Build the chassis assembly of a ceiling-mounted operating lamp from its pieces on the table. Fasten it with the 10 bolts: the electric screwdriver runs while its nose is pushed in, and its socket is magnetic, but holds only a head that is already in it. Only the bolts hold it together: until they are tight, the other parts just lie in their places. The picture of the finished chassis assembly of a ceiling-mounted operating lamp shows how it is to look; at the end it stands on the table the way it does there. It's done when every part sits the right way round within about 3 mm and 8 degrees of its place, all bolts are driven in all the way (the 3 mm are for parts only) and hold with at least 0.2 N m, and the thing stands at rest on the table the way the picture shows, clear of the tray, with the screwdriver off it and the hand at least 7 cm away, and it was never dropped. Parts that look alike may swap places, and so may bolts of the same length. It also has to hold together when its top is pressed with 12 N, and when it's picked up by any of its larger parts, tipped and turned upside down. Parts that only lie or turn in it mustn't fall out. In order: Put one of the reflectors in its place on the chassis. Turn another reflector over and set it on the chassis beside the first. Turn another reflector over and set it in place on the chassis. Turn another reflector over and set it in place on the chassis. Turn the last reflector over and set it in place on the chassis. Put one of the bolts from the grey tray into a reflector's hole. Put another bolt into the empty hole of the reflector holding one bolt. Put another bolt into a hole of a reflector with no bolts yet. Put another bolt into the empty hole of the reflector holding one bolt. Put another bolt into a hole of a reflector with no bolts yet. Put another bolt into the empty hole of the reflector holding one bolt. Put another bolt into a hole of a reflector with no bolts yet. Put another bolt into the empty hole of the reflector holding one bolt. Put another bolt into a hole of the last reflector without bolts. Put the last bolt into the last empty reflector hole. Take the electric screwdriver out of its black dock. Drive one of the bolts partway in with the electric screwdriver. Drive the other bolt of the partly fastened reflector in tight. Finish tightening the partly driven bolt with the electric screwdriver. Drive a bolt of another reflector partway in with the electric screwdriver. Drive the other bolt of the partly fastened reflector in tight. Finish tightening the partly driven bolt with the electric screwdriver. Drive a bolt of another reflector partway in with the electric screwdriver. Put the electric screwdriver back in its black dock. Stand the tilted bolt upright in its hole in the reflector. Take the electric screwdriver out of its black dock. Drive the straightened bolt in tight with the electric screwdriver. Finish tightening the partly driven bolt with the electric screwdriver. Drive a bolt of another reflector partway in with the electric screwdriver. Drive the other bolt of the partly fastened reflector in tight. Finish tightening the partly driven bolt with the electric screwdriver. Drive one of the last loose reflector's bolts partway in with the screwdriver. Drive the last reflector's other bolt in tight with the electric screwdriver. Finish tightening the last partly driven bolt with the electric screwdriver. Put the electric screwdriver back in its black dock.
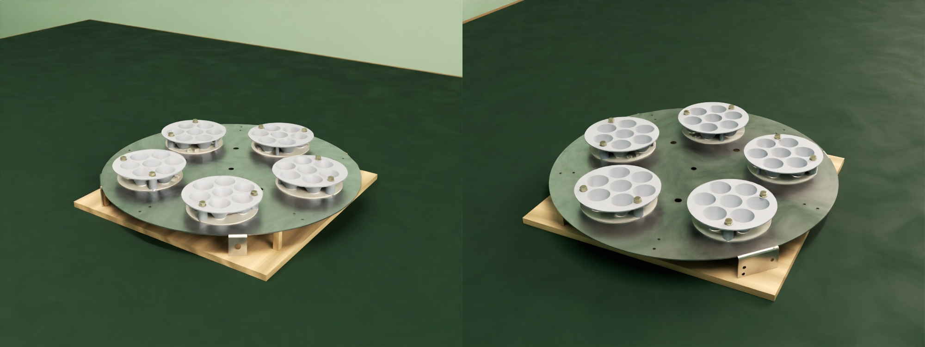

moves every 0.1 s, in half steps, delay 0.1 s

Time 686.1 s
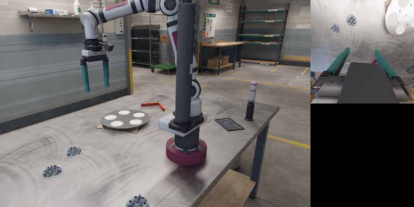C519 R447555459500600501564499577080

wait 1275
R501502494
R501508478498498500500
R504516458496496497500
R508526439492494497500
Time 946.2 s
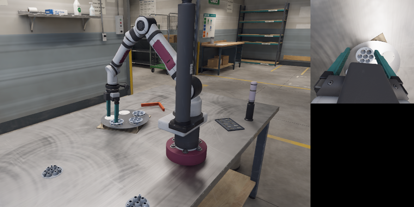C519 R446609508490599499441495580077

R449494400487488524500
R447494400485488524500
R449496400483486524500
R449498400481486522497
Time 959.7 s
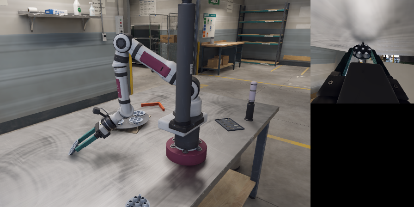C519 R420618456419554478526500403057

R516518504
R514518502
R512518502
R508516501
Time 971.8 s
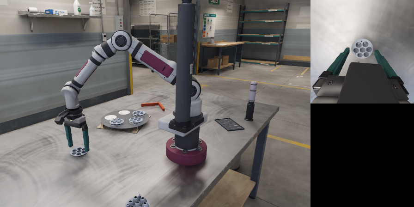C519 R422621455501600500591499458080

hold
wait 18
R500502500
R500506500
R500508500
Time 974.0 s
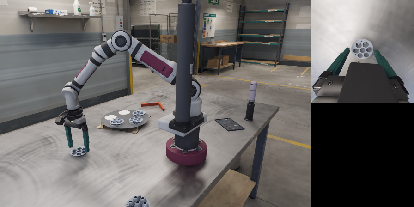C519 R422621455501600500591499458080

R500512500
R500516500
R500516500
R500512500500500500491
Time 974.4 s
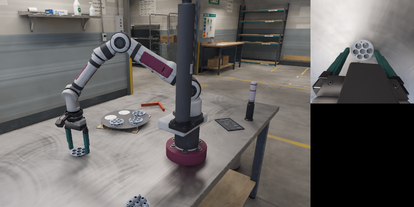C519 R422624455501600500591499458080

hold
hold
hold
hold
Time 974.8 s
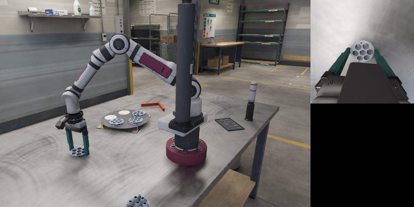C519 R422625455501600500591499458074

R500500500500500500494
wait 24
R500498500
R500494500
R500490500
R500480500
R501470504500496500500
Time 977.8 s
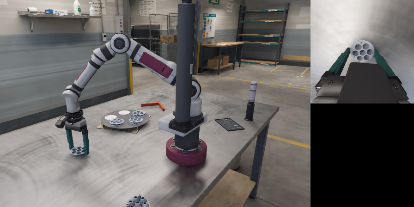C519 R422624455501600500591499458074

R504460519500492500500
R507458535500486500500
R511462556500476498500
R514466573502470498500
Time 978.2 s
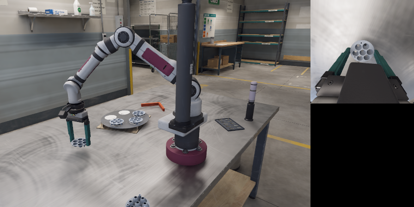C519 R423615460500600499594500466074

R514472587502464500500
R517480595502462498500
R519486599502460498500
R520490602502460498500
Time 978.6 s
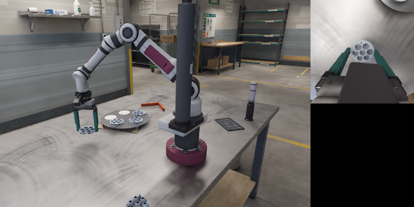C519 R426610479501600500600499492074

R522490604502460500500
R522490602502460500500
R520494602504460499500
R522498602504458499500
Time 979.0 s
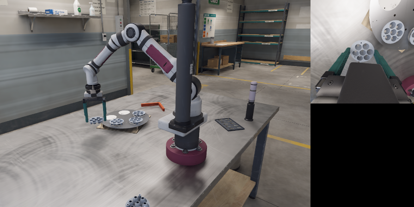C519 R431607501500600500598500522074

R522500602502458500500
R522502602502460500500
R521508600502460498500
R518514593502462498500
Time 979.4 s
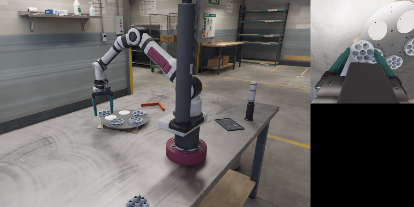C519 R435607523500600500586500550074

R516522579502468500500
R512530562504476501500
R507532539504486501500
R503530521502492500500
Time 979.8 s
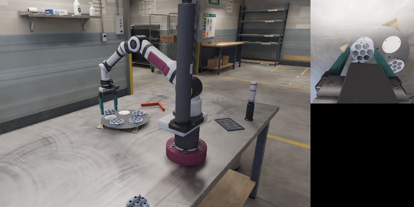C519 R438612538501600501574499567074

R501522510
R499514504
hold
R500502500
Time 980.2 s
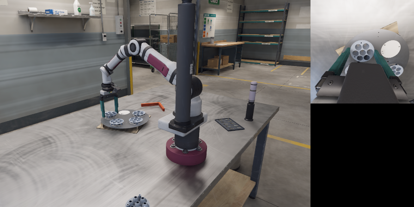C519 R438616540501600501572499569074

hold
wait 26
R502504498
R502508498
R500508498
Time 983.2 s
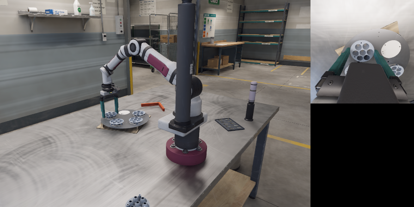C519 R439617540501600501572499569074

hold
R500502500
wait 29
R500502500
R500504500500500500514
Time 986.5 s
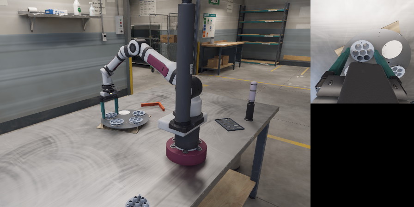C519 R439618539501600501572499569074

hold
hold
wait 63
R500498500
R500494500
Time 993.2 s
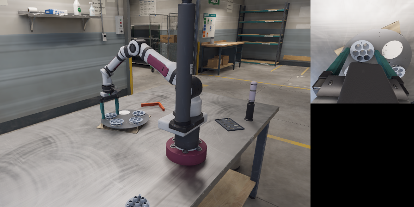C519 R439619539501600501572499569080

R500486500
R500480498
R498476488
R494472473498500502500
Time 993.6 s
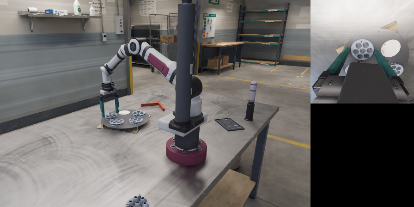C519 R439615539501600502572499569080

R486472452496498501500
R481478431496498501500
R481484415494498503500
R481490405492498503496
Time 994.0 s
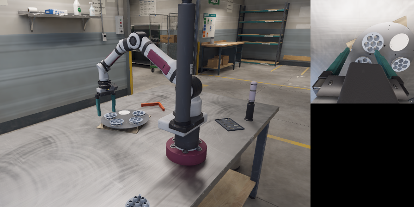C519 R436610527499600500572501570080

R483494399492498503500
R486496395492498503500
R490496396492498503500
R494496398490498501500
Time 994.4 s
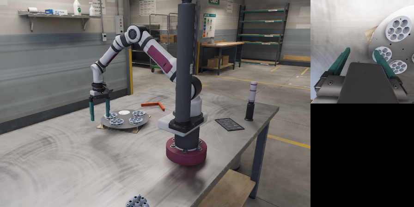C519 R432608506496600495570506571076

R500496399490498501500
R506496398490498501496
R510498396488498498500
R514500397488498496500
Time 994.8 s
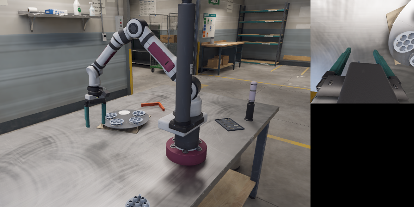C519 R433608484496599489569511571072

R518500396488498496500
R520500396488496496500
R522502396490496497500
R528504397491498495496
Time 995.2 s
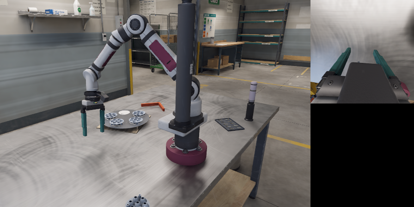C519 R437608462499598482568514572072

R532502399489498492500
R536500402489496492500
R539502404489496492500
R543504405491498493500
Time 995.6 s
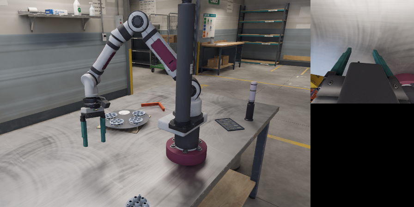C519 R444608441504597477567515572068

R547504405491498491500
R549504408491496489500
R551504410491496489500
R555506411492496487500
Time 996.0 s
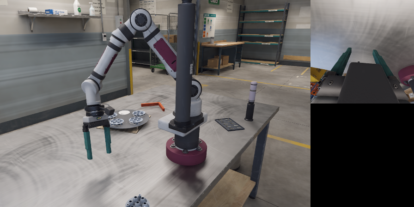C519 R455609421511596473567513573068

R558508415494496487500
R564508418494496487500
R567510422496496485500
R571510425496496483500
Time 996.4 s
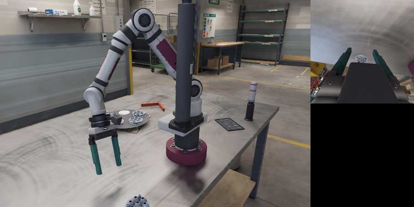C519 R468611403520594471566510575068

R570514431498496484500
R571522435498494484500
R562526448498496486500
R548528462499498490500
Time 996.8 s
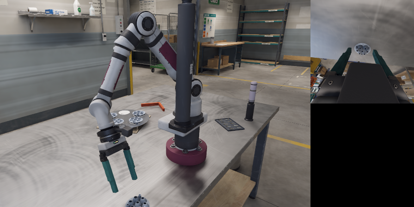C519 R483615389531591472564502577068

R530526476499498494500
R516522488
R505514495498500498500
hold
